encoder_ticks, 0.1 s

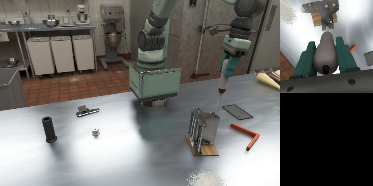R joints -5 26 14 93 -13 66 -48, 469 68 348, -5 -12 -99, -94 33 1, 35. Camera 975 -466 579, -84 32 -44, 35 94 1
1997,2347,2204,3108,1903,2801,1501,35

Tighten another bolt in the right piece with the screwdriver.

1997,2348,2204,3108,1903,2800,1501,0
